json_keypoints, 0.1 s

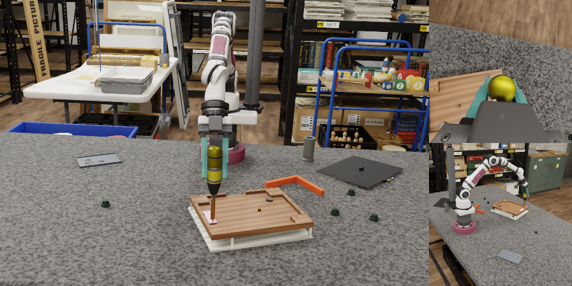R 589 -6 180, 46 5 -88, 10 -100 0, 37. Camera 1596 27 608, -94 -3 -33, -5 100 4
{"arm": {"points": [532.9, -11.7, 286.1, 585.9, 21.9, 180.0, 591.4, -34.3, 180.0]}}

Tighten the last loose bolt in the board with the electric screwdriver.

{"arm": {"points": [531.2, -12.5, 285.7, 586.0, 3.1, 179.5, 587.9, -17.3, 179.5]}}
